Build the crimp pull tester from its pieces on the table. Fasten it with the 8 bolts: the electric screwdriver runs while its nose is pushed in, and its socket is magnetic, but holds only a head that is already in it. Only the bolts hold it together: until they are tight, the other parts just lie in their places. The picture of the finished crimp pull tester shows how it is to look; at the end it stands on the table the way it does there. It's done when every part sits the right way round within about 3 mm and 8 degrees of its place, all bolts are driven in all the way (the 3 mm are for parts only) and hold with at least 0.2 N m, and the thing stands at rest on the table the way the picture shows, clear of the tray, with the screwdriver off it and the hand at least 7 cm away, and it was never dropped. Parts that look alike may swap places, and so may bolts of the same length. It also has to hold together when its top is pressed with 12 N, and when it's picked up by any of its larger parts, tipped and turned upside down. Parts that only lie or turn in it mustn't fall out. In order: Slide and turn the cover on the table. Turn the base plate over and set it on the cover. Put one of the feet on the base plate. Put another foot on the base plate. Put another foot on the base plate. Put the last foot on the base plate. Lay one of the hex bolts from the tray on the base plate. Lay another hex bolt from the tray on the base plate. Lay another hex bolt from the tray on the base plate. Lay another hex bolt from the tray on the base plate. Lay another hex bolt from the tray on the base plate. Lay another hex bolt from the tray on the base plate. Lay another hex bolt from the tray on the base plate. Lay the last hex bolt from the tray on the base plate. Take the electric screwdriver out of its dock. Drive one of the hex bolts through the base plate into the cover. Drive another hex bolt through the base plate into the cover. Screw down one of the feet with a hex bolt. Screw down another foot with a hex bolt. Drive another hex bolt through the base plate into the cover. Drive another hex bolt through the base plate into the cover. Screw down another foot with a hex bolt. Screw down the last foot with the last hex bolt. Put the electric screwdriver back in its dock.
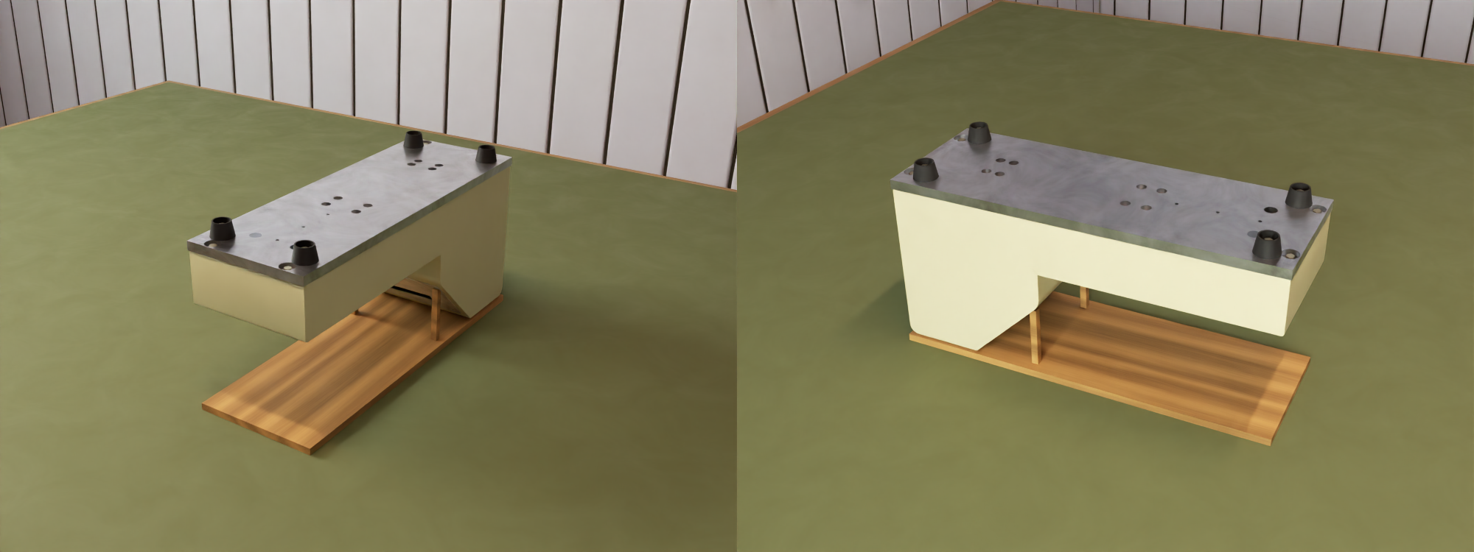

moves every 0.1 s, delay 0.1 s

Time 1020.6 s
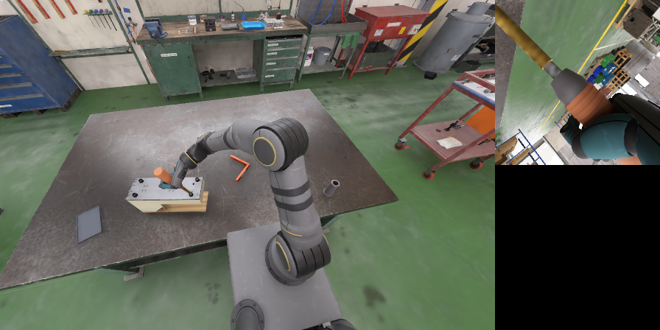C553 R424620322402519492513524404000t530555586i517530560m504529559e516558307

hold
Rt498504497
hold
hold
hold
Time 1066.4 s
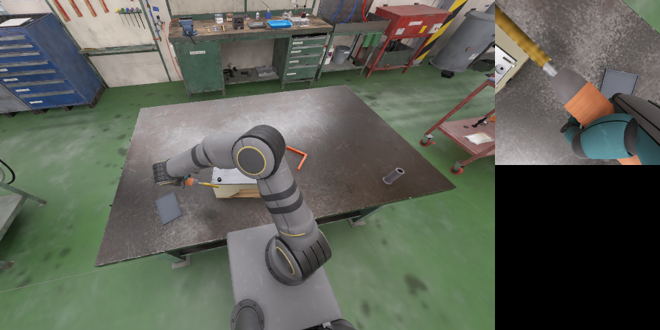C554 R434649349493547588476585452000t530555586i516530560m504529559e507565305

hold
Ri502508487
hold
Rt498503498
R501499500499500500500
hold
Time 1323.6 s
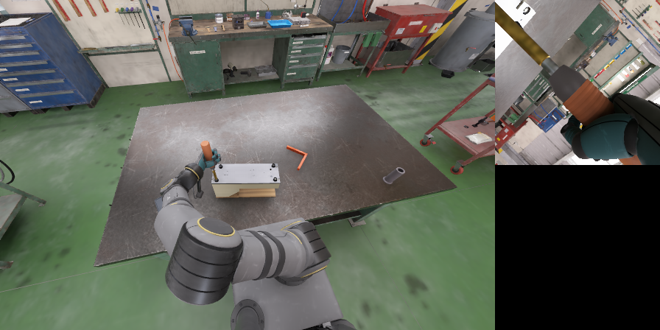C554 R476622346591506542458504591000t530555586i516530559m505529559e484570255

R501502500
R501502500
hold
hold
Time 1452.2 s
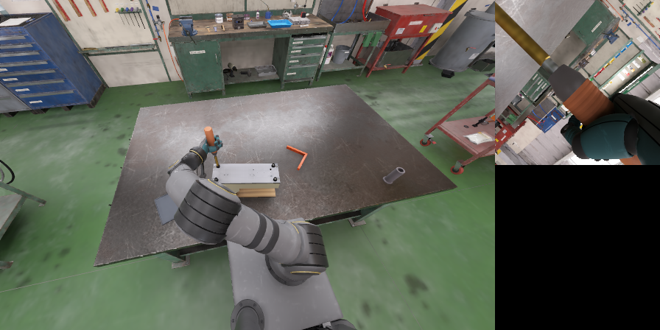C554 R476622365591506542458503591000t530555585i516530559m505529558e482570272

hold
hold
R500501501
hold
R500502501
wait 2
R501501500
hold
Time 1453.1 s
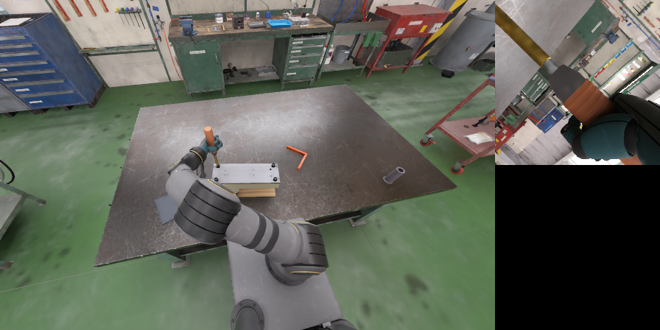C554 R476623365591506542458503591000t530555585i516530559m504529558e482571272

R501502500
hold
R502502501
hold
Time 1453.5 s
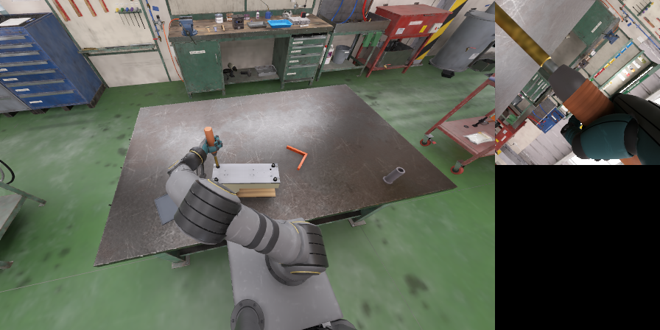C554 R476623365591506542458503591000t530555585i516530559m504529558e482570272

Rt499504498
R501501502
hold
hold
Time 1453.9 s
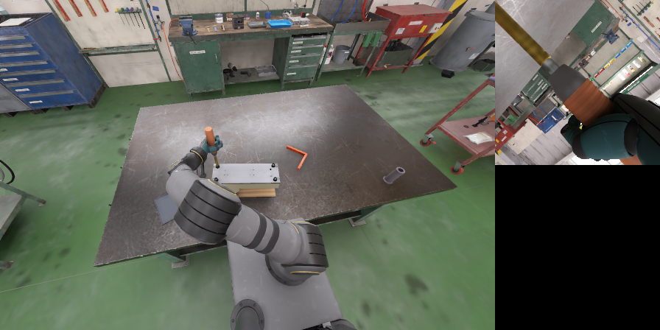C554 R476623365591506542458503591000t530555586i516530559m504529558e482570272

R501502501
hold
hold
hold
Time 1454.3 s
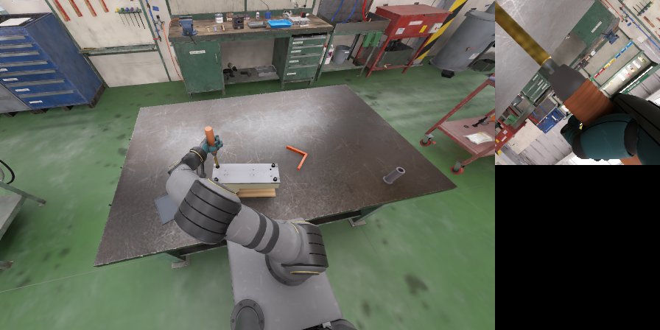C554 R476623365591506542458503591000t530555586i516530559m504529558e482570272

hold
Rt499504497
hold
Ri502508488
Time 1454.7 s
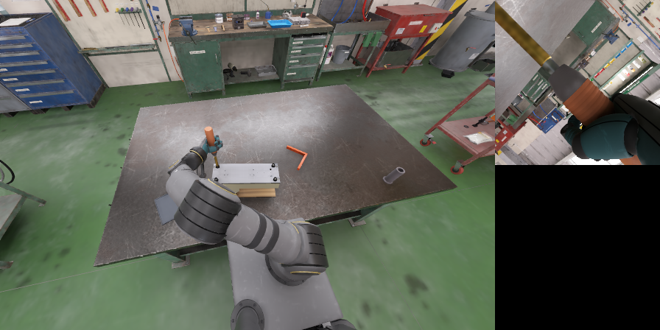C554 R476623365591506542458503591000t530555586i516530559m504529558e482570272

R500500501
R501499501
R500498500t498504497
R500497500
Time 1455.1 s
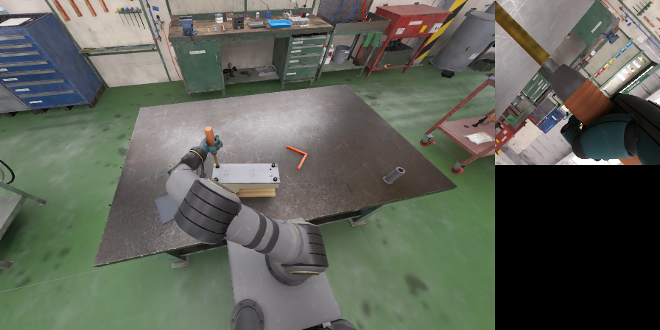C554 R476622365591506542458503591000t530555585i517530559m505529558e482570272

R500497500
R501496501i502508487
hold
hold
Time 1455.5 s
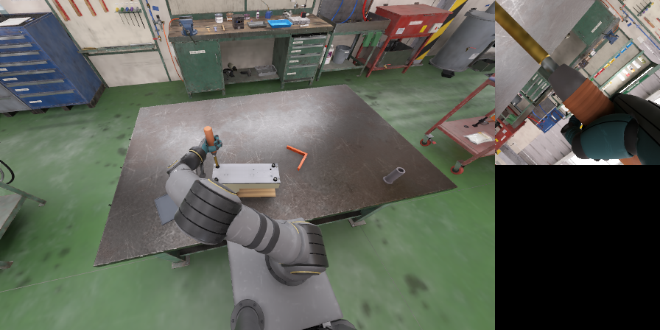C554 R476622364591505542458504591000t530555585i517530559m505529558e483570271

Rt499504498
hold
Ri501508487
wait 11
Rt499504498
hold
hold
hold
Rt498504498m500510489
hold
hold
hold
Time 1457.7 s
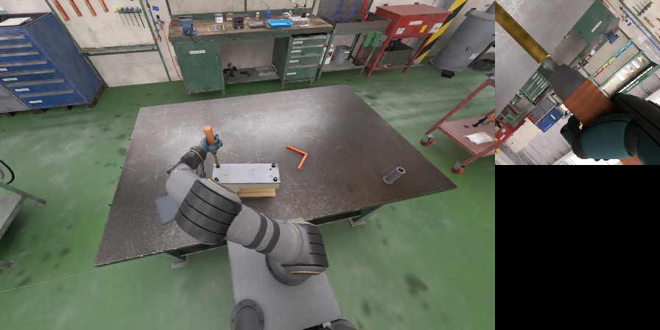C554 R476621365591505542458504591000t530555586i517530559m505530559e483570271

hold
Rt499504497
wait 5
Rm500510488
hold
hold
hold
R501499501
Rt498504497
R501499502
hold
hold
hold
hold
Rt499504498
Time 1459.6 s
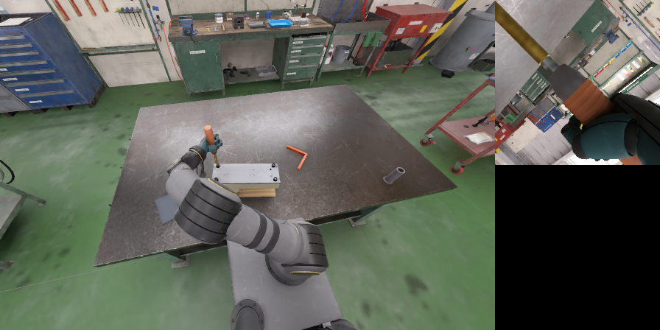C554 R476621365591505542458504591000t530555585i517530559m505530558e483570272

hold
hold
hold
Rt499504498
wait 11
Ri501508486
hold
hold
hold
hold
hold
hold
hold
Rt498504497
hold
hold
hold
hold
Ri502508487
hold
Rt499504498
hold
hold
hold
hold
hold
hold
hold
hold
hold
R502501501
R502502501
R502503501
R501503501
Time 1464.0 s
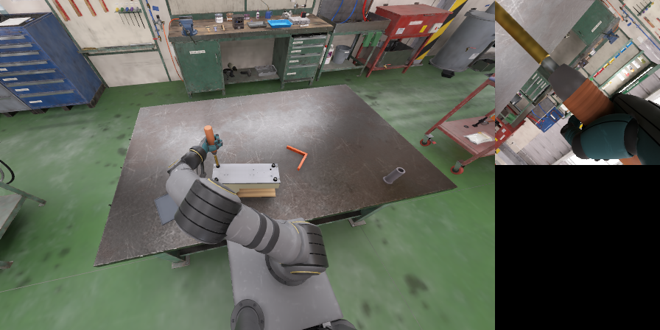C554 R476622365591505542458504591000t530555586i517530559m505529558e482570272

R501503501i501508487
hold
hold
hold
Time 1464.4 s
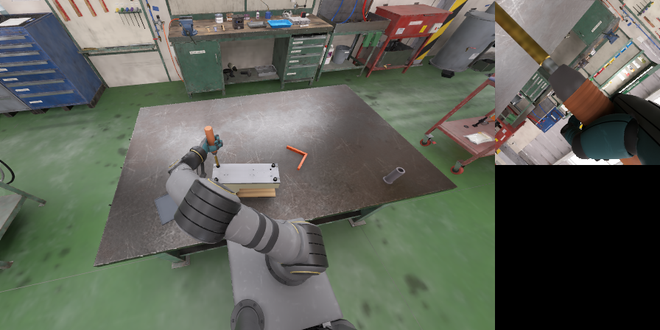C554 R476622365591506542458503591000t530555586i516530559m505529558e482571272

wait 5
R501502501
hold
hold
R500501501i502508487
hold
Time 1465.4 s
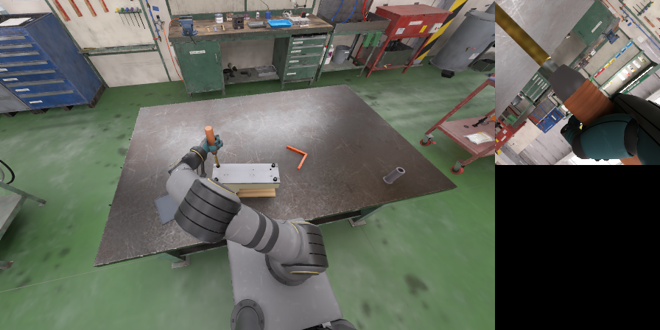C554 R476623365591506542458503591000t530555586i516530559m504529558e482571272

R500502500
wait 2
R501501500
hold
R502502500
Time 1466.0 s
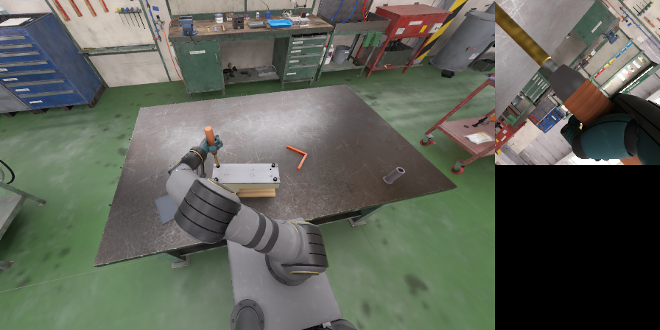C554 R476623365591506542458503591000t530555586i517530559m505529558e482571272

hold
R502502501
hold
hold
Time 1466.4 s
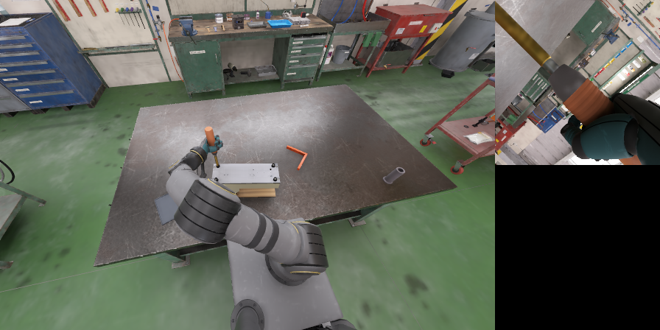C554 R476623365591506542458503591000t530555586i517530559m505529558e482571272

R501502502
Rt499505497
R500502501
hold
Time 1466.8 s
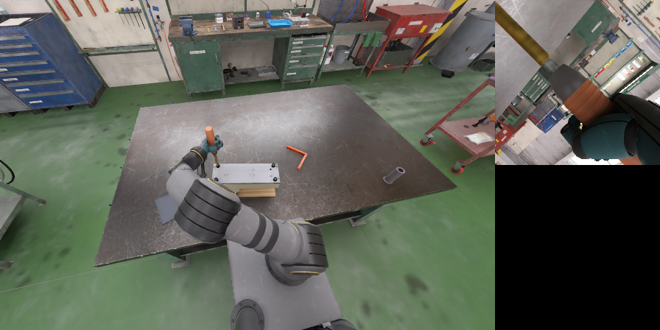C554 R476623365591506542458503591000t530555586i517530559m505529558e482571272

hold
hold
hold
hold
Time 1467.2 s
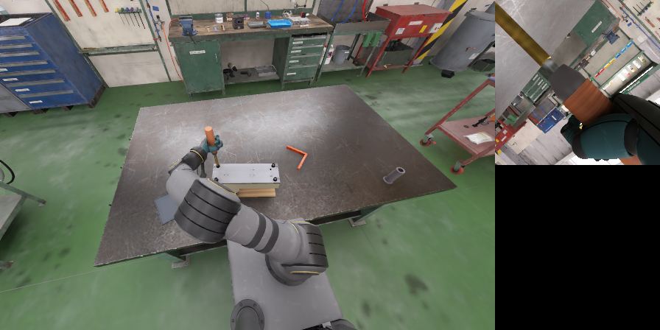C554 R476623365591506542458503591000t530555585i517530559m505529558e482571272

hold
hold
hold
hold
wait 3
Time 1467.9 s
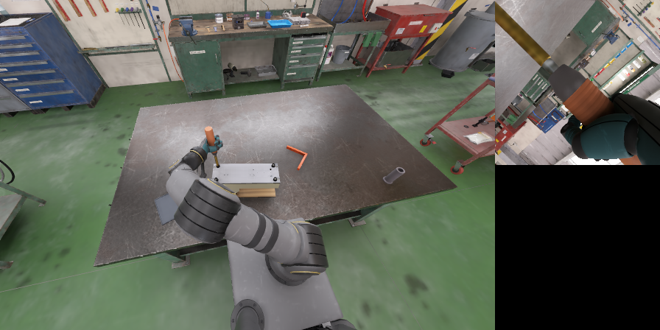C554 R476623365591506542458503591000t530555585i517530559m505529558e482571272

R501502501
hold
hold
hold
Ri501508487
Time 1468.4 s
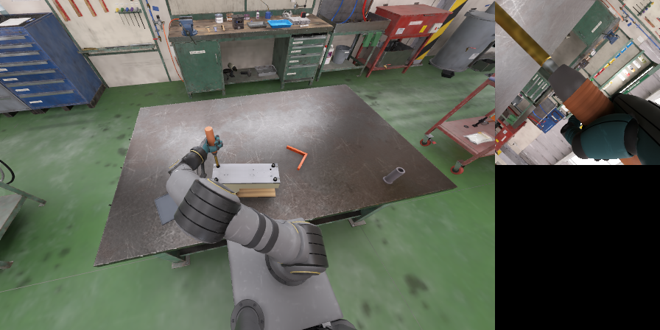C554 R476623365591506542458503591000t530555585i517530559m505529558e482571272

hold
hold
hold
hold
